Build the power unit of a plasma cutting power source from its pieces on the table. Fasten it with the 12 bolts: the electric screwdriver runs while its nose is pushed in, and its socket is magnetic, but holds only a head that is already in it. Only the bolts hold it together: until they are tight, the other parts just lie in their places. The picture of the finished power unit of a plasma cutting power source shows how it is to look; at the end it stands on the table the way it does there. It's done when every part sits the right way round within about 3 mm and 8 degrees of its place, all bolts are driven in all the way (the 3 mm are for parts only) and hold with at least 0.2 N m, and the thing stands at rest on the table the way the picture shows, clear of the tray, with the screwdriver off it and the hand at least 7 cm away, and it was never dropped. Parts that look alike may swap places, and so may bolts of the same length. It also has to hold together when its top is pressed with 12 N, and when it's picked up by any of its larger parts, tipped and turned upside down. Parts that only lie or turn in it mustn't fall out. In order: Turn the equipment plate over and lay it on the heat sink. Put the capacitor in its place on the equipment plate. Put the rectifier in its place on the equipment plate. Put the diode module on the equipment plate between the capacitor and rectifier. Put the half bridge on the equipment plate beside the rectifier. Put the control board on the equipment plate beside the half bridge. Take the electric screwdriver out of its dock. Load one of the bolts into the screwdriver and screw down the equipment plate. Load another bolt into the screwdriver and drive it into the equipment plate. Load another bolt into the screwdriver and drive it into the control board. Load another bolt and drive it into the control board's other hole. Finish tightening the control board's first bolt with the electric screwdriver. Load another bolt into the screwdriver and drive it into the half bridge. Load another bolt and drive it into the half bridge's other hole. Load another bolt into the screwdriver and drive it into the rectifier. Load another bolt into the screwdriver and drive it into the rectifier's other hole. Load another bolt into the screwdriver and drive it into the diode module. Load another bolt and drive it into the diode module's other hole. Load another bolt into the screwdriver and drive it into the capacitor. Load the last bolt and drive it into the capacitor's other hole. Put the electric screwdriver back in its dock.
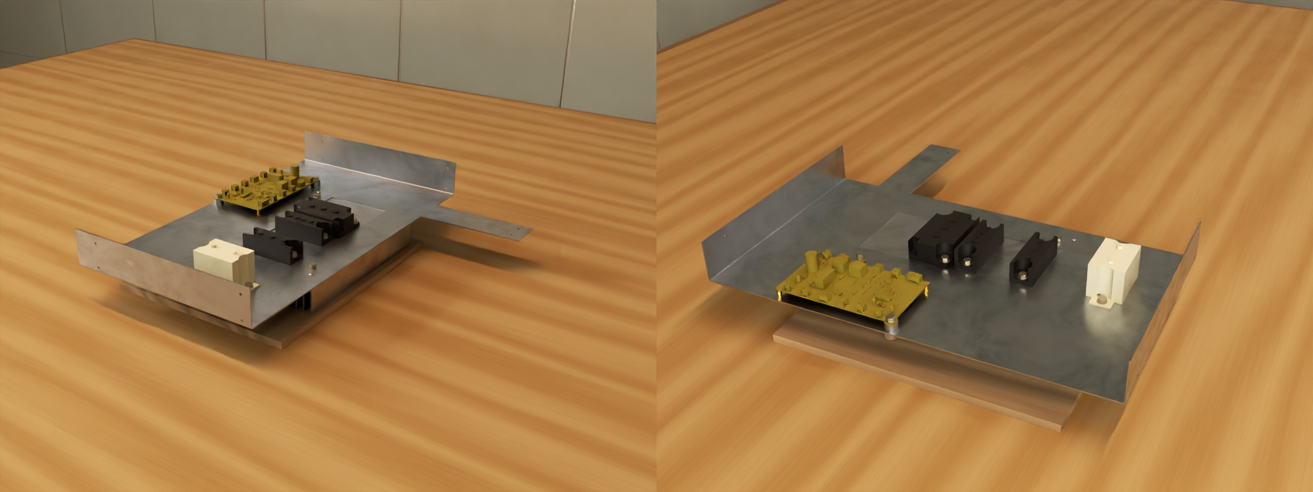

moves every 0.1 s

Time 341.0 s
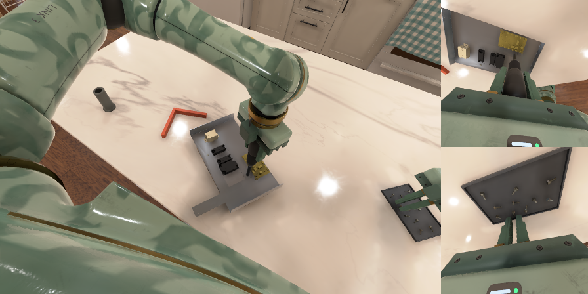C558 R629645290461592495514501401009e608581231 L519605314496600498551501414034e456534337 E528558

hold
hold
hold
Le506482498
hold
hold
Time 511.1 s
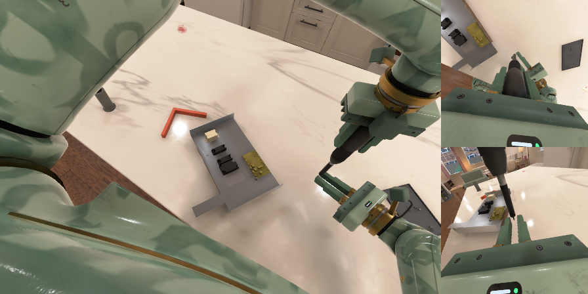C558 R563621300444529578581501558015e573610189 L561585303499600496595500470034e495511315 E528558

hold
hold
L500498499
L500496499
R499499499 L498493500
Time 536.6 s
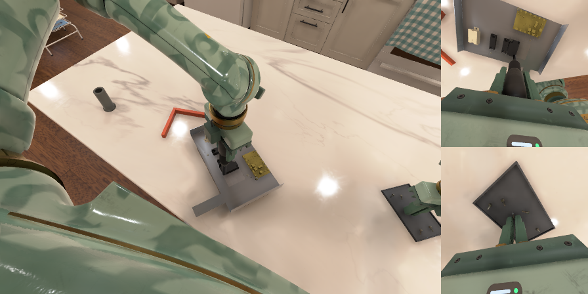C558 R634648287496599487598501479006e606587224 L502606315496600499550501414034e443522337 E528558

hold
R500501499500500500514
R500498499500500500503
R499494500
R500490500
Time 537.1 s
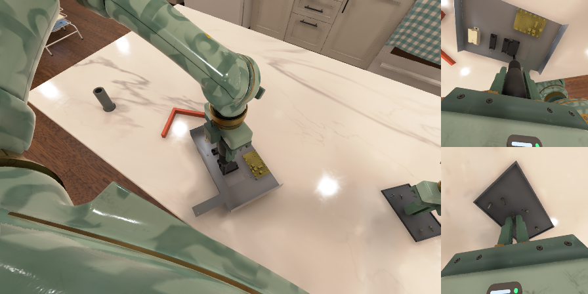C558 R634646286497599486598500479009e606587223 L501606315496600499550501414034e443522336 E528558

R500488500
R500491499
R500494500
R499497500
hold
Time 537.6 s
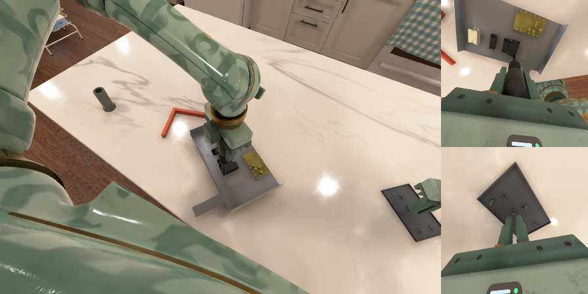C558 R633643286497599486598501479009e607586223 L502606315496600499550501414034e443522337 E528558

hold
hold
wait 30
R500498504500499500500 L499501500
R499497510500497500500 L499499499
R498498515500495500500 L499495499
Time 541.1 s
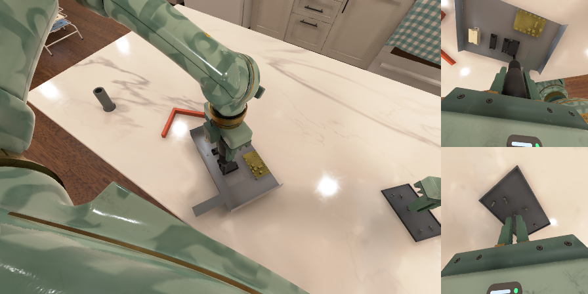C558 R633642288497599486598501481009e607585225 L501606315496600499550501414034e442522336 E528558

R499499517500494500500 L500490499
R499503514500495500500 L505482499499502500500
R500507508500497499500 L512475498500504500500
R500507503 L523473496500507500500
R500504501 L534473495500511500500
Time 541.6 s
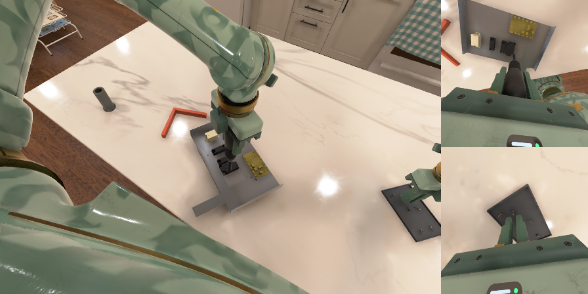C558 R633644294498599485599500488009e605584232 L507596314496600498545500411034e446515335 E528558

R500502500 L541475495500513500500
L545476494500515500500
L545479493500515499500
L545480493500515499500
R499500499 L547483493500516499500
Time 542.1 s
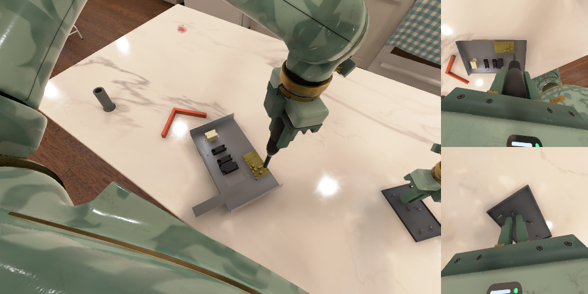C558 R633645294498599486599500488009e605584232 L532584310495600499519500402034e467511330 E528558

L547487493500516499500
L546489493500515499500
L546490494501515499500
L543492494501514499500
L538494495500513499500
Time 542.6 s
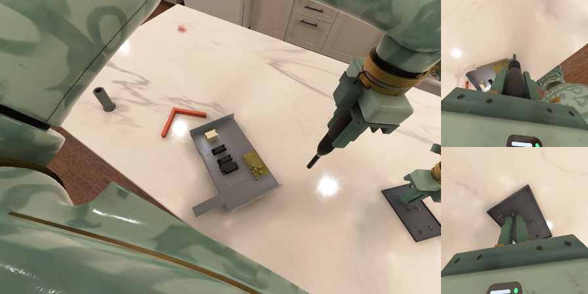C558 R633645294498599486599500488009e605584232 L558578306495600500490500400034e488514321 E528558

L526497497500509499500
L515498499501505499500
L507499500501503499500
hold
L499499500500500500500
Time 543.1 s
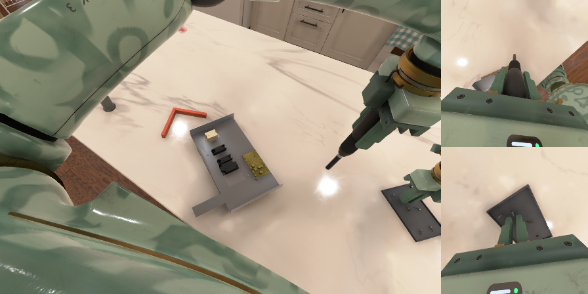C558 R633645294498599486599500488009e605584232 L566578305496600501480500402034e495517317 E528558

hold
hold
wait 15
R500500500500500501500
hold
R499501501
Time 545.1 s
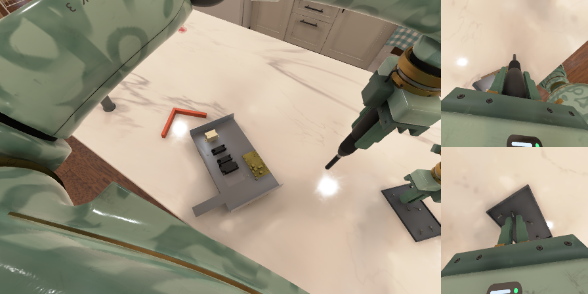C558 R633646294497599486599501488009e605584232 L566578305496600501480500402034e495517317 E528558

R499502501
R499503501
R499503500
R499503500
R500503499
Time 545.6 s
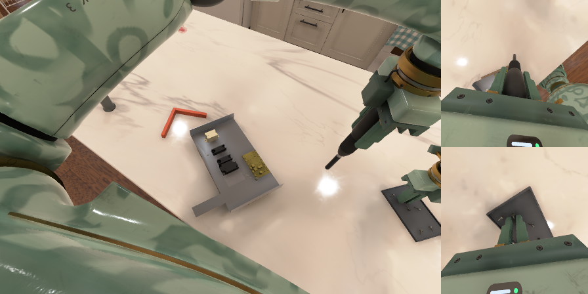C558 R632647295497599486599501488009e604584233 L566578305496600501480500402034e495517317 E528558

hold
R500501499
R500501499500500500491
hold
hold
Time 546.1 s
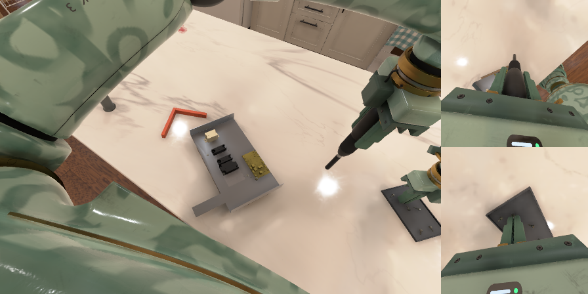C558 R633648295497599486599501488002e604584233 L566578305496600501480500402034e495517317 E528558

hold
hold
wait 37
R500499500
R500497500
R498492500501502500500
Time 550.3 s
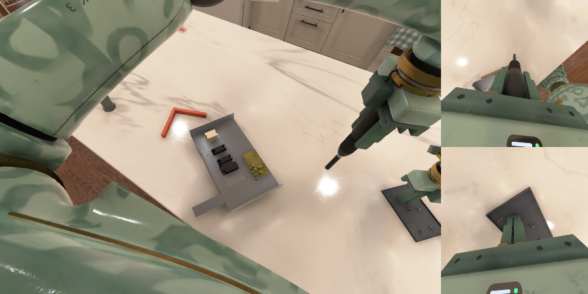C558 R633647295497599486599501488001e604584233 L566578305496600501480500402034e495517317 E528558

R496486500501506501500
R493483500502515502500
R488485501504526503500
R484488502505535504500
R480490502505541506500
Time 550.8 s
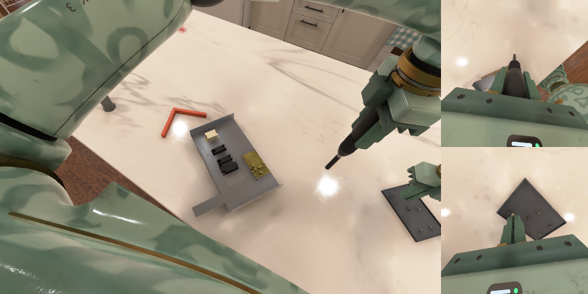C558 R629640296490599494588506453002e605586228 L566578305496600501480500402034e495517317 E528558

R478490502504545508500
R479491502503545510500
R480491502503545511500e495510486
R479492502502545513500
R479492503500544514500
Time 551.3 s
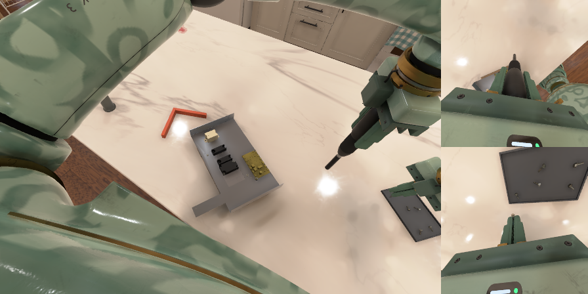C558 R619635297476596516521522405001e603591219 L566578306496600501480500402034e495517317 E528558

R478492503499544516500
R479492503498542517500
R479492503498542519500e493510488
R480492503497542520500
R480492502495541522500
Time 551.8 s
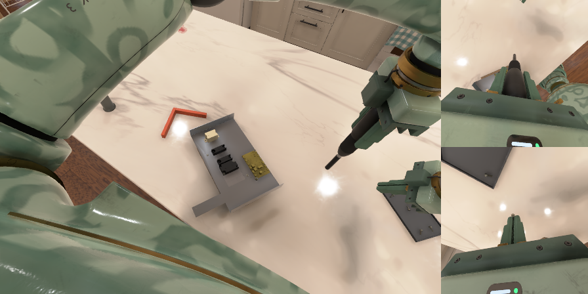C558 R609632298468587537439511422001e600596211 L566578305496600501480500402034e495517317 E528558

R480492502494539524500e491509489
R480493502494539525500
R479494502493537526500
R479494502492537527500
R479494502491536529500e486510490
